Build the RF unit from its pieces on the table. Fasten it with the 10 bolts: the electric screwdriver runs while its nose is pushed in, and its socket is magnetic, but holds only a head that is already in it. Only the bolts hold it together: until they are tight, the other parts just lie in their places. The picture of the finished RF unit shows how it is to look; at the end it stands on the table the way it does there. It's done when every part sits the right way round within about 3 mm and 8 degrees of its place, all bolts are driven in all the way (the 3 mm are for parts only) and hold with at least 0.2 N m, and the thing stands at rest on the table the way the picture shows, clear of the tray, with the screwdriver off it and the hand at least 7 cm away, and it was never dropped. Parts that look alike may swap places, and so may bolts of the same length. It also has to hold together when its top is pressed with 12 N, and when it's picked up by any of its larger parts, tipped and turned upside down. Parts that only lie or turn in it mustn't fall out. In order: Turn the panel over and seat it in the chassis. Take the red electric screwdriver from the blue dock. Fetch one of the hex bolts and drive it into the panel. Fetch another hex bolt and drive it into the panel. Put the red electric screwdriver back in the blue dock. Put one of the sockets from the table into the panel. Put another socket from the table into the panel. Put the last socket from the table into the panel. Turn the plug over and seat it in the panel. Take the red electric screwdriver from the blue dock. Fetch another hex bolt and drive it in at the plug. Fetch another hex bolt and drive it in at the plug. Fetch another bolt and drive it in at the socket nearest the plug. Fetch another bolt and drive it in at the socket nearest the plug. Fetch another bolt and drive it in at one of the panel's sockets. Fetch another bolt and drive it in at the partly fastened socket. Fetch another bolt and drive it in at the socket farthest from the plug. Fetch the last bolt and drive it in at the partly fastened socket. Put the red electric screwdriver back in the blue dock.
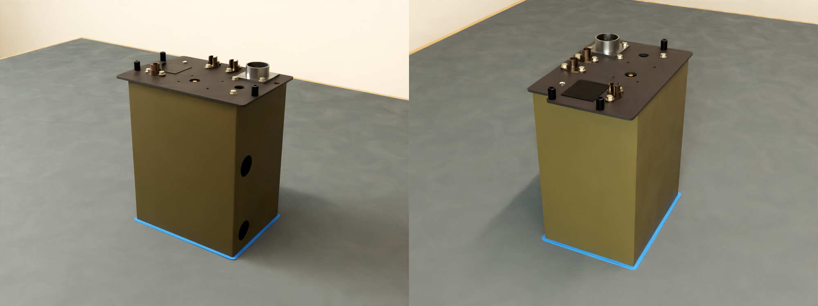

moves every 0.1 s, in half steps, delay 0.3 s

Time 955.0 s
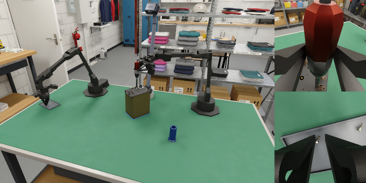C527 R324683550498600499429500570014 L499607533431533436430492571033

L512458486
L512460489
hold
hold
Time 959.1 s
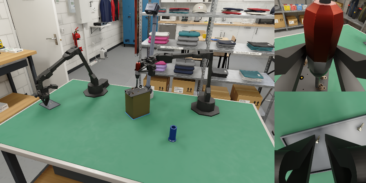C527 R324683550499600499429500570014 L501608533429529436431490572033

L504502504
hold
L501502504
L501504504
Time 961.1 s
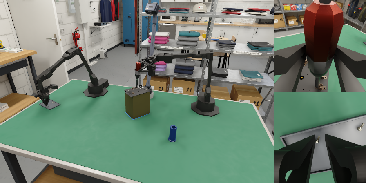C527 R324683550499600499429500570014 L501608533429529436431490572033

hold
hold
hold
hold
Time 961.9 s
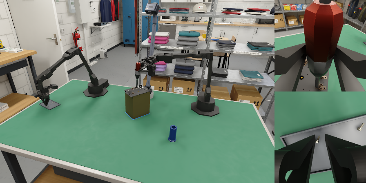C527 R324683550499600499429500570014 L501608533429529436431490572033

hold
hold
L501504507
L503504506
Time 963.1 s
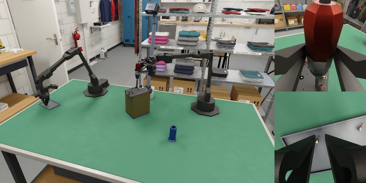C527 R324683550499600499429500570014 L501608533429529436431490572033

L503508506
L505510506
hold
L504506504
hold
L504504504
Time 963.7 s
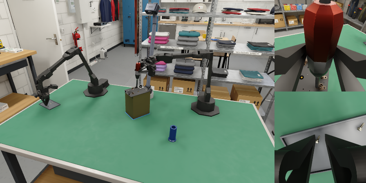C527 R324683550499600499429500570014 L501609533429529436431490572033

hold
hold
hold
L503502503
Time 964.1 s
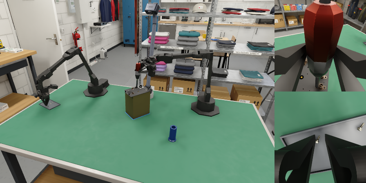C527 R324683550499600499429500570014 L501609533429529436431490572033

L499492499
L495480494
L493470493
L493466490
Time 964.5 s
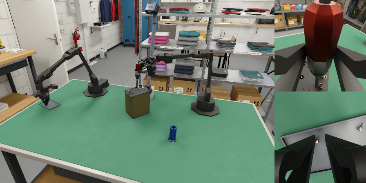C527 R324683550499600499429500570014 L501609533429529436431490572033

L495464491
hold
hold
hold
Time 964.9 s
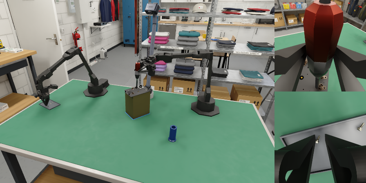C527 R324683550499600499429500570014 L500608532429531437431491572033

hold
hold
hold
hold
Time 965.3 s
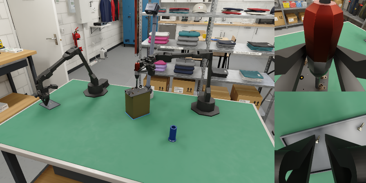C527 R324683550499600499429500570014 L499608532430532437431491572033

hold
hold
hold
hold
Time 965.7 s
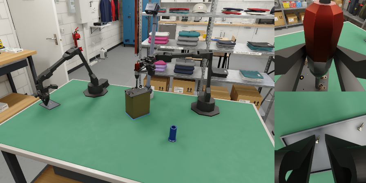C527 R324683550499600499429500570014 L499608532430532437431491572033

hold
hold
hold
hold
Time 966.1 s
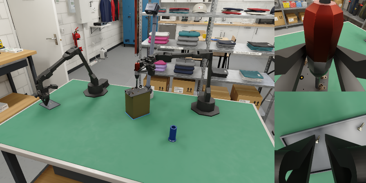C527 R324683550499600499429500570014 L499608532430532437431491572033

hold
hold
L500464494
hold
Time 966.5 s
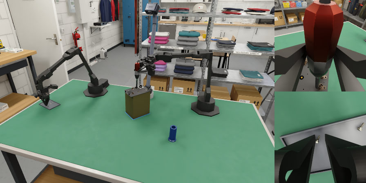C527 R324683550499600499429500570014 L499608532430532437431491572033

hold
hold
hold
hold
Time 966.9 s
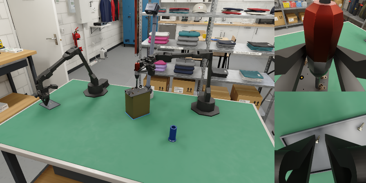C527 R324683550499600499429500570014 L499608532430532437431491572033

L503470497
L507478502
L511492506
L512506508
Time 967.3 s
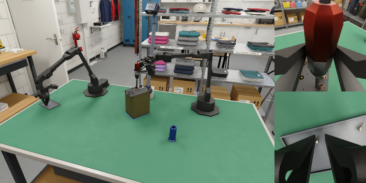C527 R324683550499600499429500570014 L499608532430532437431491572033

L512510508
L508508506
L505504506
L503504506
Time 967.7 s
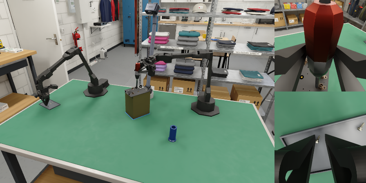C527 R324683550499600499429500570014 L500609532429530436431490571033

hold
hold
hold
hold
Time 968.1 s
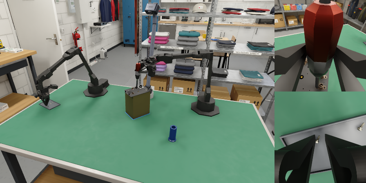C527 R324683551499600499429500570014 L501609533429529436431490572033

hold
hold
hold
hold
L501502504
hold
hold
hold
hold
hold
L503500503
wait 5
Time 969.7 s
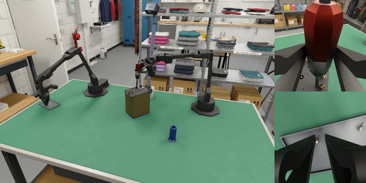C527 R324683551499600499429500570014 L501609533429529436431490572033

L501494501
L497484497
L493474493
L493466490
L493464490
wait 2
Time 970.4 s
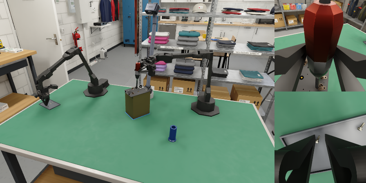C527 R324683551499600499429500570014 L500608532429530436431491572033

hold
hold
hold
hold
hold
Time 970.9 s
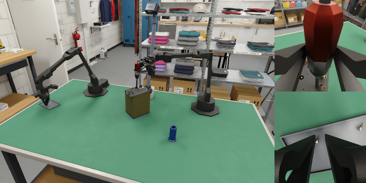C527 R324683551499600499429500570014 L499609532430532437431491572033

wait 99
R495492491497494503500
R498498486497486503500
R501504483496484504500
R501506483
R501506486
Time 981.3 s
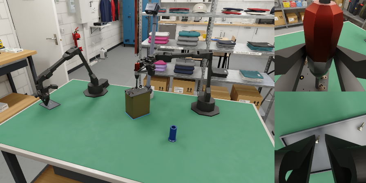C527 R324683551499600499429500570014 L499609532430533437431491572033

R500506492
hold
hold
hold
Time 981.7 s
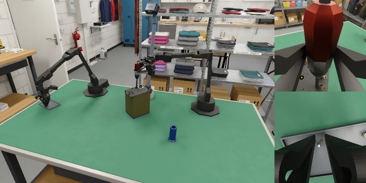C527 R324685549498600498424500565014 L499609532430533437431491572033

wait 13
R497490494
R496484496499498501486
R496482496
hold
hold
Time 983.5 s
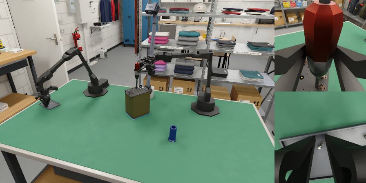C527 R324686549498600498424500565014 L499609532430533437431491572033

hold
hold
hold
hold
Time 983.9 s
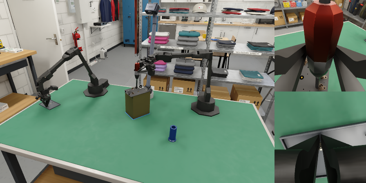C527 R325686549499600499424500565001 L499609532430533437431491572033

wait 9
R490482493497500506515
R490482493497500506507
hold
hold
hold
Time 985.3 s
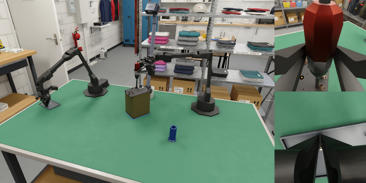C527 R325686549499600499424500565007 L499609532430533437431491572033

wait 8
R488472490
R486464488
R490464493
R494470500
R496474501
R497480500
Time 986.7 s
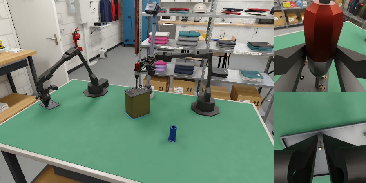C527 R325685549499600499424500565007 L499609532430533437431491572033

R494486497
R494490497
R495490494
R496488496
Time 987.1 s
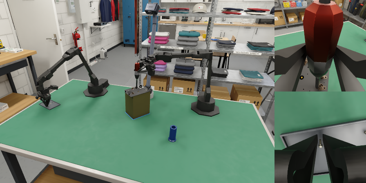C527 R325685550499600499424500565007 L499609532430533437431491572033

hold
hold
hold
hold
hold
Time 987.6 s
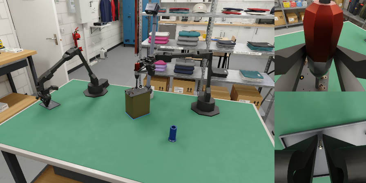C527 R325686550499600499424500565007 L499609532430533437431491572033

hold
hold
R495484494
R495482494497500503493
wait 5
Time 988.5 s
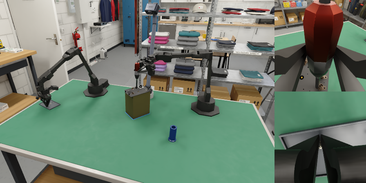C527 R326686550499600499424500565002 L499609532430533437431491572033

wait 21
R492470491
R489444488
R502424482494502503500
R532414473493506498500
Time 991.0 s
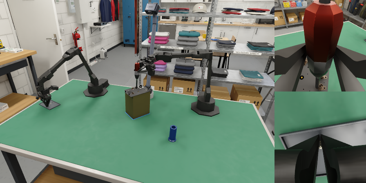C527 R326686550499600499424500565001 L499609532430533437431492572033

R568416461492510491500
R597426451491512484500
R617438449489514480500
R626446454491514476500
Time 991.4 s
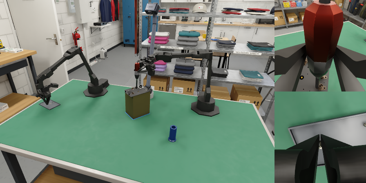C527 R328680549502600499425502567001 L499609532430533437431492572033

R630450458492514474500
R633450461494514476500
R636450464495514474500
R636450464495512474500
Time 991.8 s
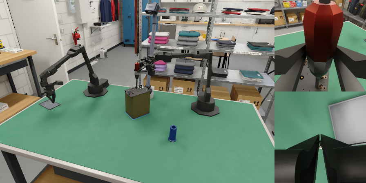C527 R346673542515599496432513572001 L499609532430533437431492572033

R637450465494512473500
R637450468494510473500
R637450468495510472500
R637450471495510472500
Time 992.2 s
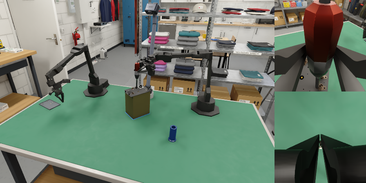C527 R367668537529595494441523577001 L499609532430533437431492572033

R637452474497510470500
R638450475497510470500
R638450478497510470500
R639448480497512470500
